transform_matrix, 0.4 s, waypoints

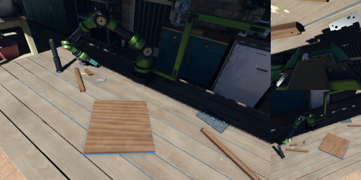R 126 -369 47, -68 19 -71, -27 -96 0, 94. Camera 792 431 593, -67 -40 -62, -57 82 8
matrix: 0.680 -0.267 -0.682 0.126 -0.187 -0.964 0.191 -0.369 -0.709 -0.003 -0.706 0.047; gripper: 0.094

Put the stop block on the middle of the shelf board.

matrix: 0.680 -0.271 -0.681 0.151 -0.190 -0.963 0.194 -0.359 -0.708 -0.002 -0.706 0.067
